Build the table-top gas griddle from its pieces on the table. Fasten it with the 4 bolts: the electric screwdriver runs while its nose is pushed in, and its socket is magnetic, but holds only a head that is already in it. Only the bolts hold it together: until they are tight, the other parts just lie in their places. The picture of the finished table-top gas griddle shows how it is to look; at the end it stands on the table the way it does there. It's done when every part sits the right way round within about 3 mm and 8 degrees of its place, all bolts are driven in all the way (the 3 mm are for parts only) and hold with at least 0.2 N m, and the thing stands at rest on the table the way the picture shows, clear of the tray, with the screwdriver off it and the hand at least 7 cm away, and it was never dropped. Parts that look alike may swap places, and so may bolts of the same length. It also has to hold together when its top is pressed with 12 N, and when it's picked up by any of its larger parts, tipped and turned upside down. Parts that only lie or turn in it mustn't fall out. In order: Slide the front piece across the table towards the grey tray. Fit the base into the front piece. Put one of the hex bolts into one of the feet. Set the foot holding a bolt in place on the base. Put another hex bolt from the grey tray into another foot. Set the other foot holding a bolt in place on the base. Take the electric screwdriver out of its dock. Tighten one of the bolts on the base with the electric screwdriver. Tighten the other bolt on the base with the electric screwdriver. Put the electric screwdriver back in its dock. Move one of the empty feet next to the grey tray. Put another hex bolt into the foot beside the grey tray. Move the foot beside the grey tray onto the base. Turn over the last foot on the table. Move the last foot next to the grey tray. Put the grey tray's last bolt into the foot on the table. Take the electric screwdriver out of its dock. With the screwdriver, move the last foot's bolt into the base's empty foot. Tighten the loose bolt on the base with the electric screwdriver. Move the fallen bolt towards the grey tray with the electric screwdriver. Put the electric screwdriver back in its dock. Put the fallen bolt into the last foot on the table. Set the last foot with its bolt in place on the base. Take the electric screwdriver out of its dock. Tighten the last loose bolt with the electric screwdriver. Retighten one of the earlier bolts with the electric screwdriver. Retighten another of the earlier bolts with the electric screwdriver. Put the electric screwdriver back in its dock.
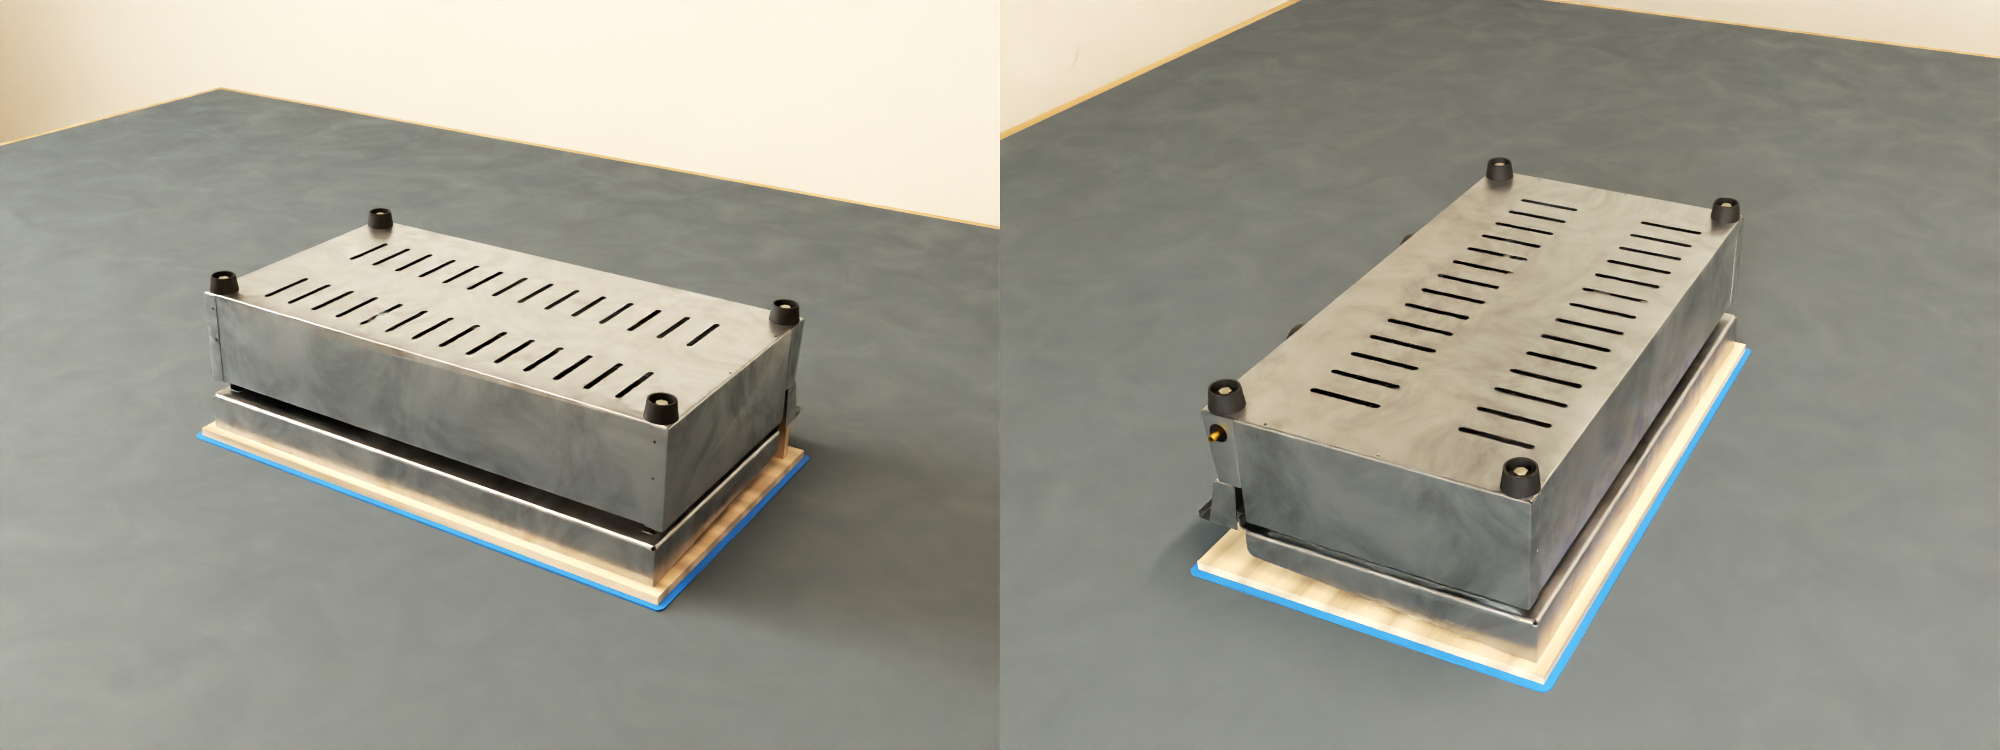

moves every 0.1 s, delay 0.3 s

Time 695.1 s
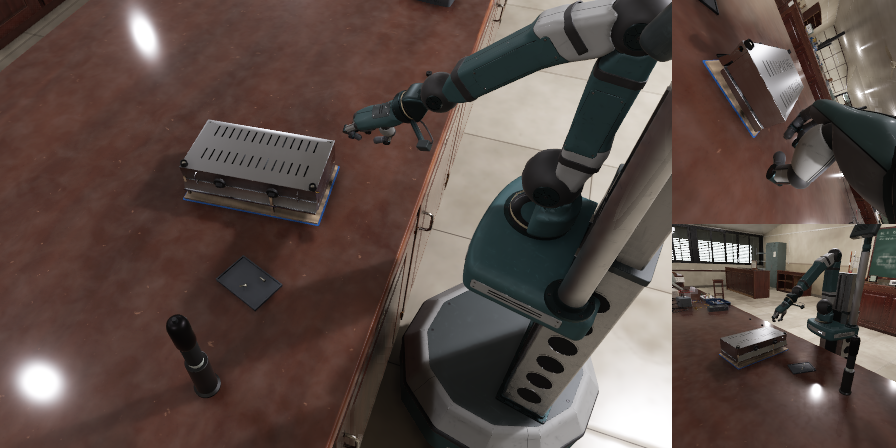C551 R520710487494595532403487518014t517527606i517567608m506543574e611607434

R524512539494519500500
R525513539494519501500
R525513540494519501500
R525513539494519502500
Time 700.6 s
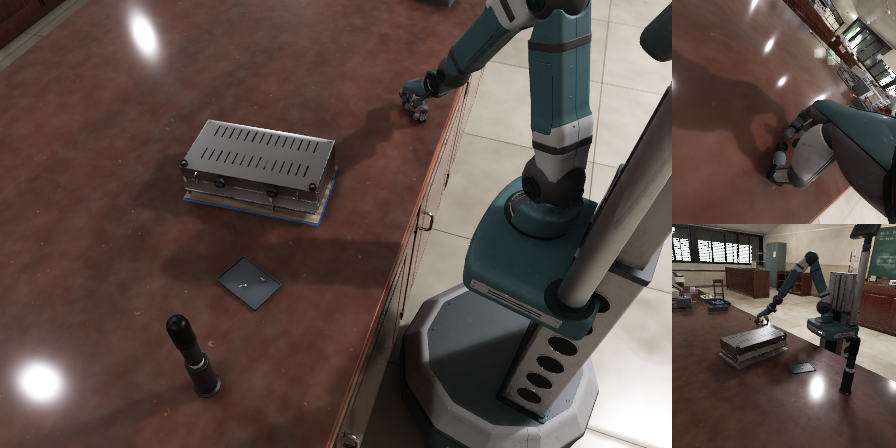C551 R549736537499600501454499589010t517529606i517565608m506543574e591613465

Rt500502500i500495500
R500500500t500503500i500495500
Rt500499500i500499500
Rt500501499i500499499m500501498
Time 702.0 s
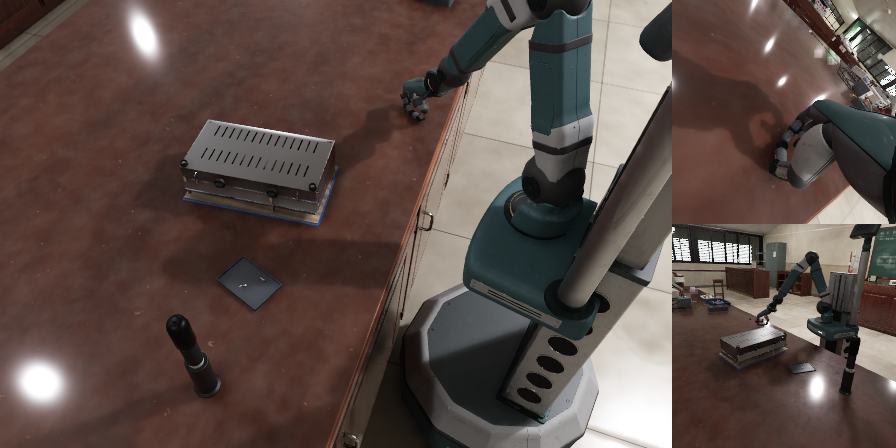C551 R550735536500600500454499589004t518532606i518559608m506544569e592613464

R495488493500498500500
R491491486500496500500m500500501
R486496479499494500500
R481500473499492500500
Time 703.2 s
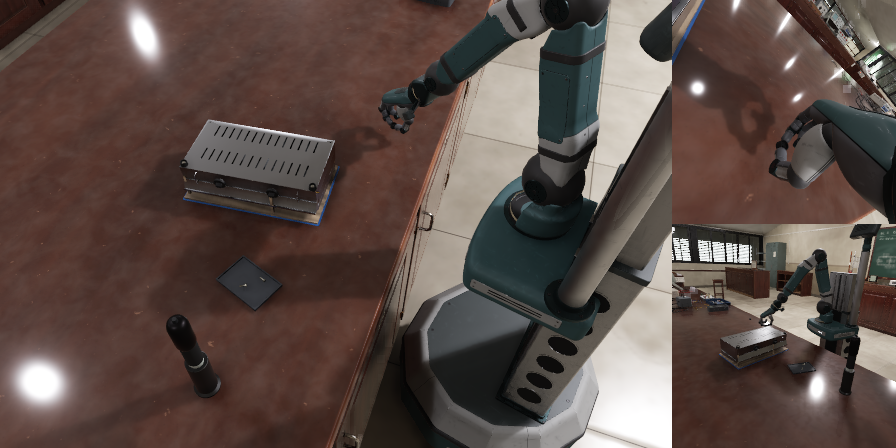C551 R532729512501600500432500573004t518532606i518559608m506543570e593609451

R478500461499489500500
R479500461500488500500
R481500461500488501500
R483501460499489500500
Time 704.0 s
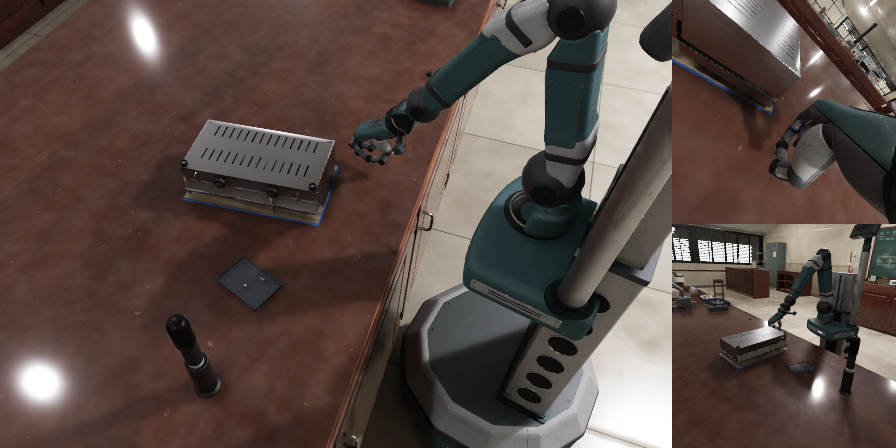C551 R517729482500600500412500548004t518532606i518559608m506543570e593608444

R487500458499488500500
R487500458499488500500
R486500457499488500500
R487500457499488500500
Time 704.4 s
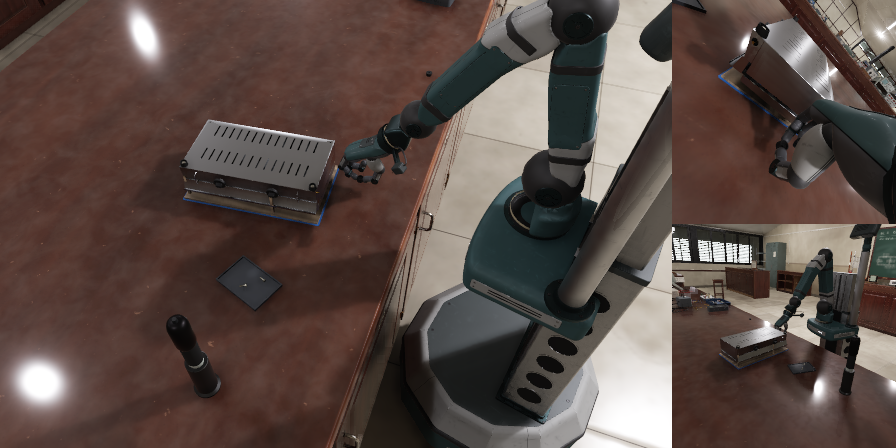C551 R513729468500600501406500534004t518532606i518559608m506543570e593608442

R488500457499488500500
R488500457499488501500
R487501457499488501500
R487501456499488500500
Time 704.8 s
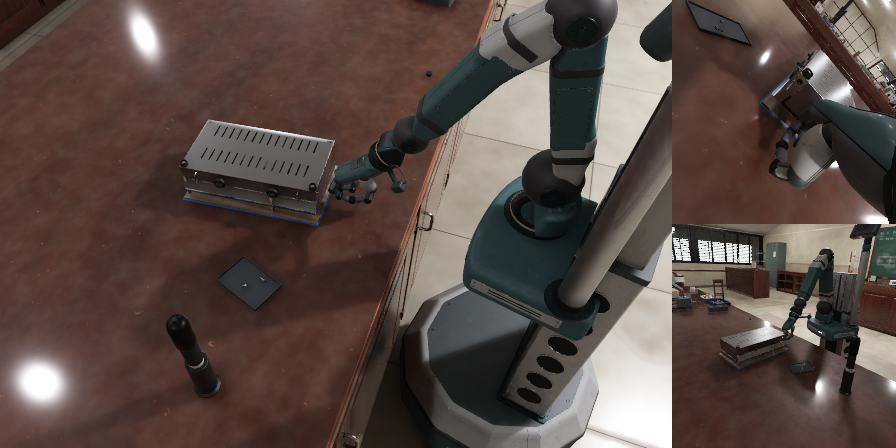C551 R507729450500600501401500515004t518532606i518559608m506543570e591608440

R487501456499489500500
R487500456499489500500
R487501456499489500500
R487501456499489500500
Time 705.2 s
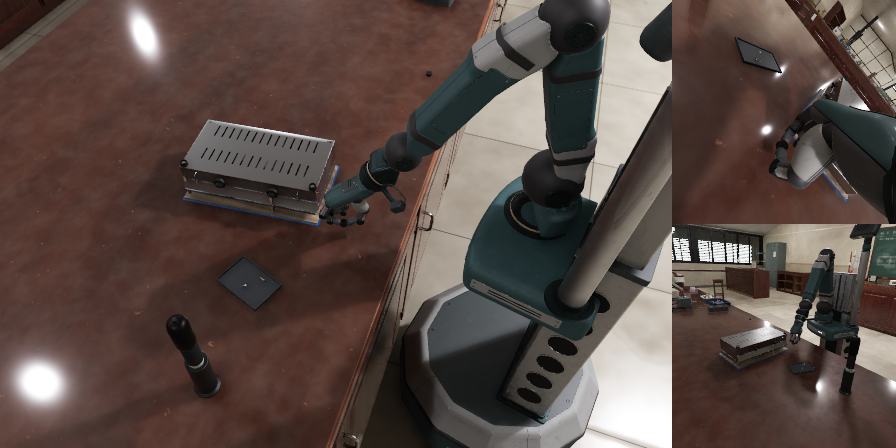C551 R503730435500600501400500500004t518532606i518559608m506543570e587609437

R488501457499490500500
R488501457499490501500
R489500457499491501500
R489500457499491500500
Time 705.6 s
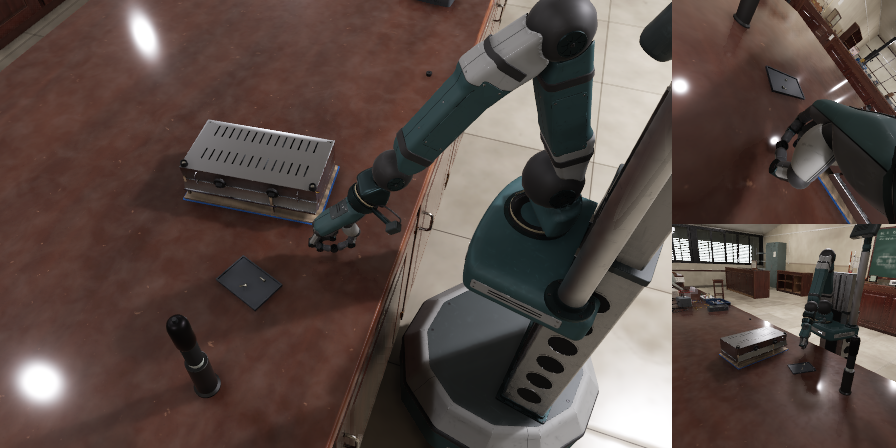C551 R497730419500600501401500485004t518532606i518559608m506543570e581611434

R489500458499491500500
R489500458499492500500
R489499458499492500500
R491499461500493500500
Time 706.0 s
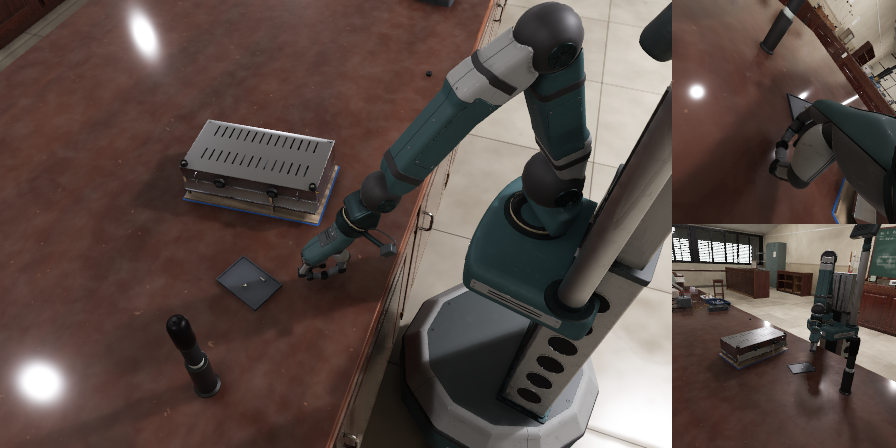C551 R493730402500600501404500472004t518532606i518559608m506543570e576613429

R492499465500494500500
R494501471499495501500
R496506479499496501500
R498511487
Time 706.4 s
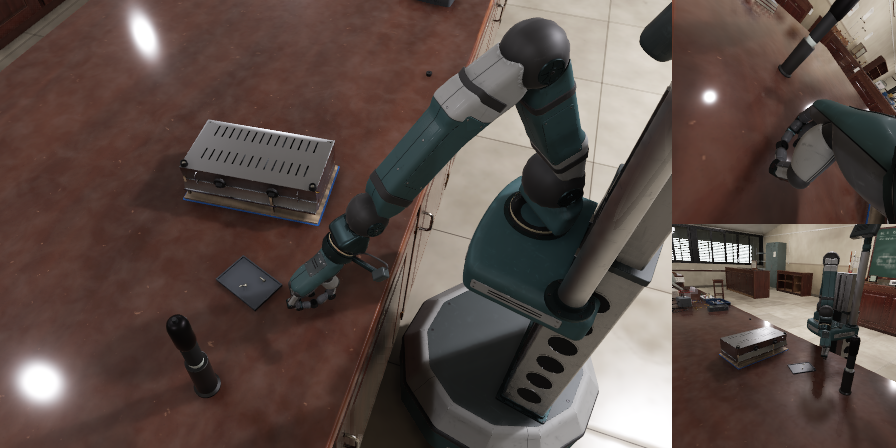C551 R488730386500600501407501462004t518532606i518559608m506543570e571616423

R499513493
R500511497
R500506499
hold
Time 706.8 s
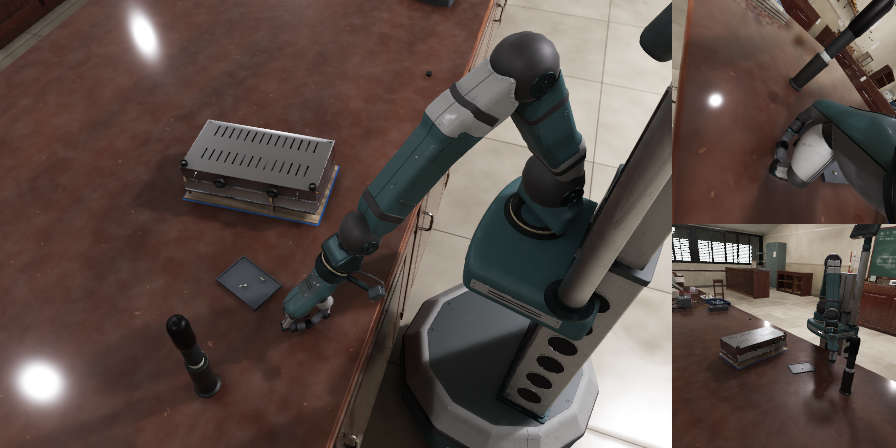C551 R486733379500600500409500458004t518532606i518559608m506543570e567618420

hold
hold
hold
Ri500499499
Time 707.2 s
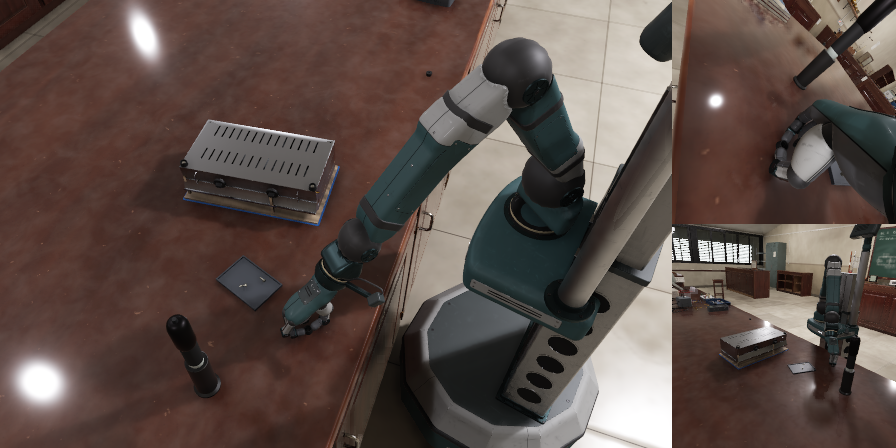C551 R486735378500600500409499458004t518532606i518559608m506543570e566619419

Rt500499500i500501500
Rt500497501i500502500
Rt500495500i500504500
Rt500493500i499508500m500500501
Rt500497500m500500502
Ri499504500m500500503
Rm500500503
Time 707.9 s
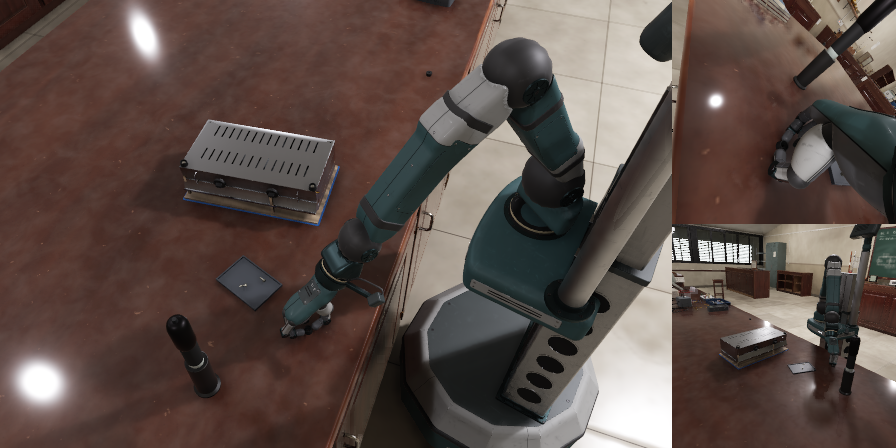C551 R486735378500600500409500458012t517527606i518564608m506543570e566619419

hold
hold
R500499500m500500501
R500497500
R500493500
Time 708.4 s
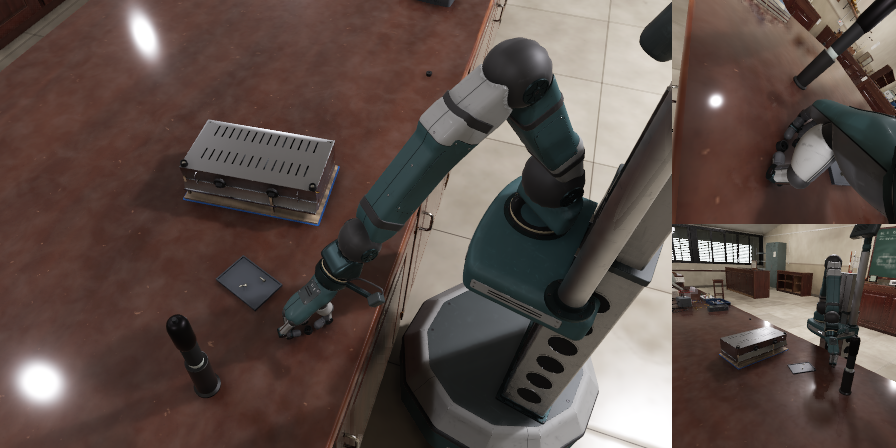C551 R486735378500600500409499458014t518526607i517568608m506543573e566619419

R500490501
R500488501
R500486501
R500486501
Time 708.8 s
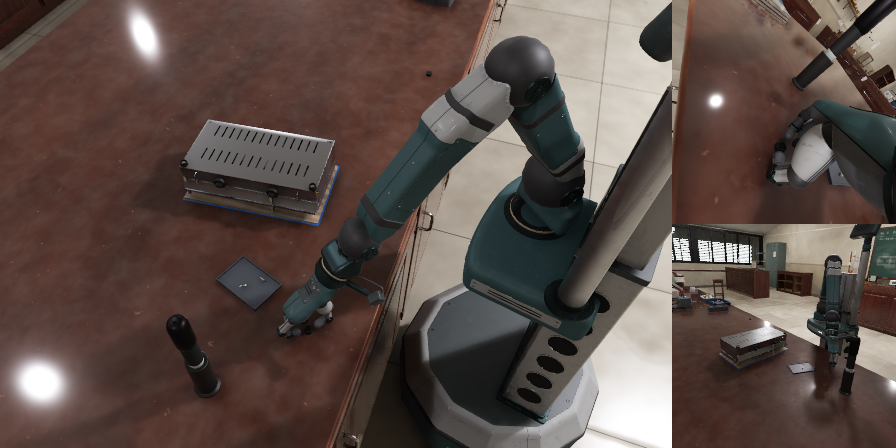C551 R486732378499600500409499458014t518526607i517568608m506543574e568618420

R500487501
R500491500
hold
hold
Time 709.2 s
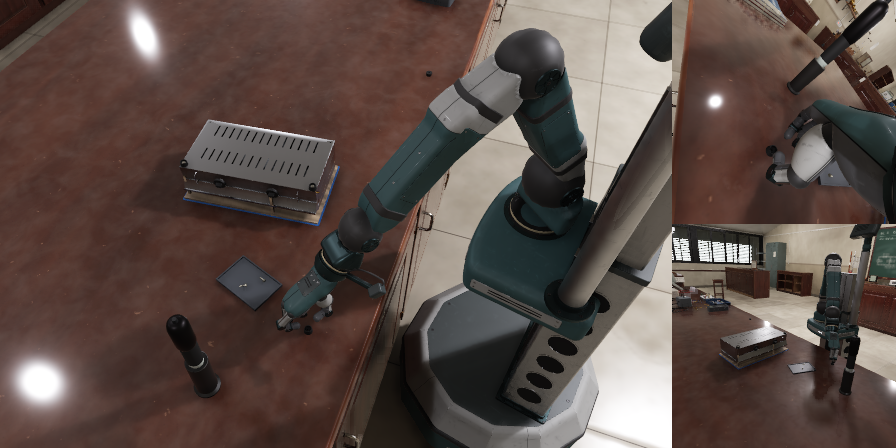C551 R487728379499600500409499458014t518526607i517568608m506543574e571616422

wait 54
R499500501t500497500i500502500
R494500506500502500500
R487501512499505499500t499497500i500503500
R481501517498508499500t499496500i499504500
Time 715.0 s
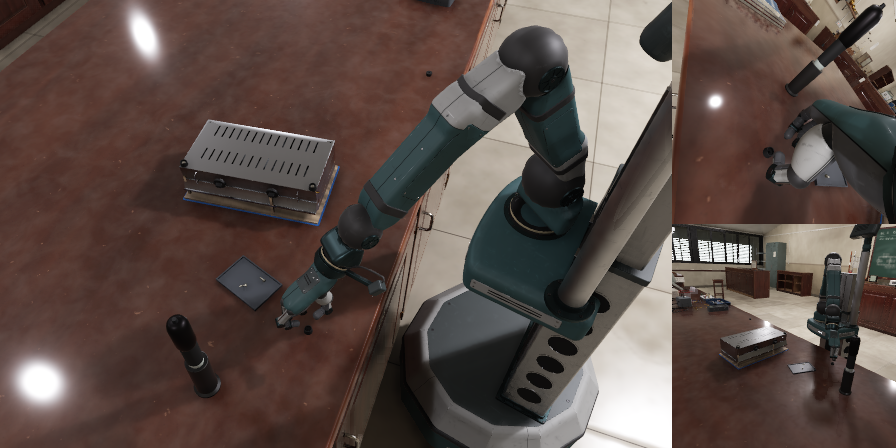C551 R486727379500600500409500458015t518526607i517568608m506543574e571616422

R477500520497510499500
R475500522497510500500t499494500i499506500
R474500522497510500500t500497500i500503500
R474501523497509500500t499494503i499506503
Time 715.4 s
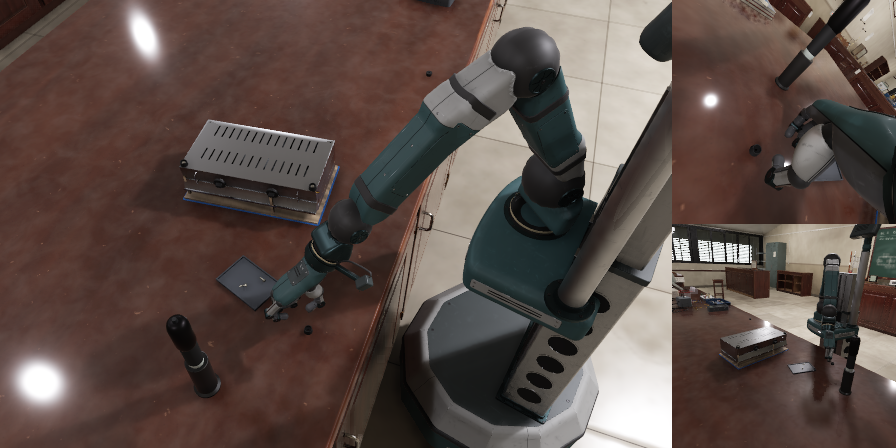C551 R479727385501600497405500468022t517521607i516573608m506543574e568617423

R473501524498509500500t499497501i499503500
R474502524498509500500t499493507i499507507
R474502524497509500500t499495505i499504505
R475502523497509500500t499493510i500504509
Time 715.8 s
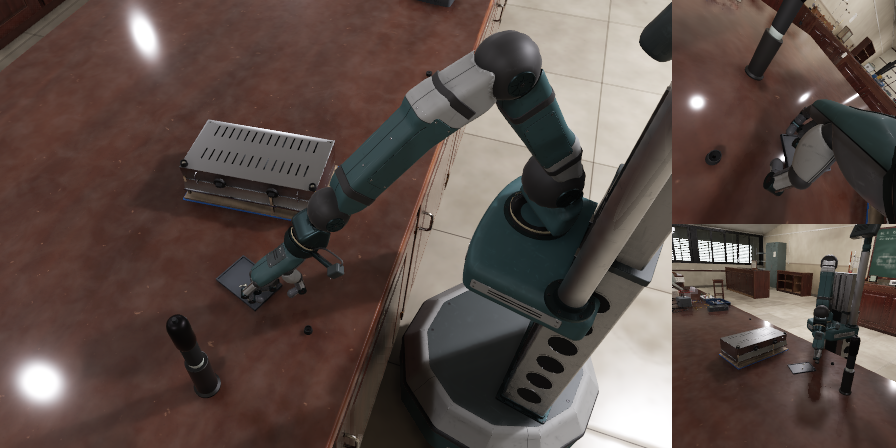C551 R467727394501600493402500482031t516515609i515579610m506543574e562620425

R477501522497509500500t500496506i500503504
R480500519497508500500t500495508i500505508
R484499516498506500500
R490499510
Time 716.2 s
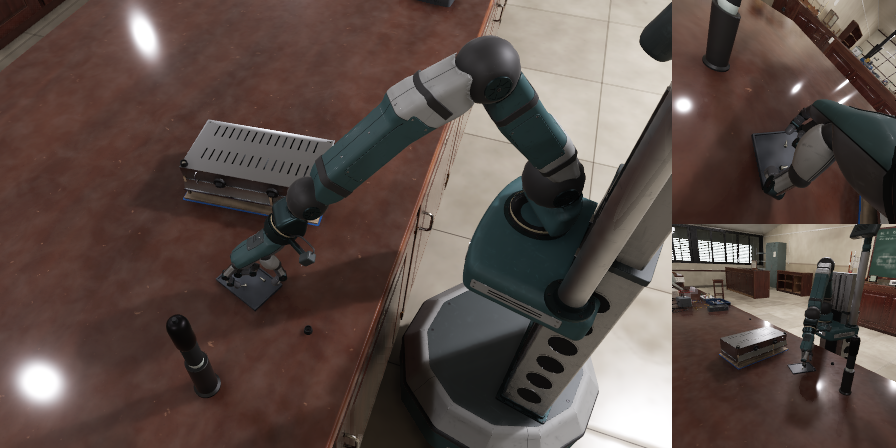C551 R457728403500599489400500495043t515507619i515586619m506543574e556623427

hold
hold
Rt500499500
hold
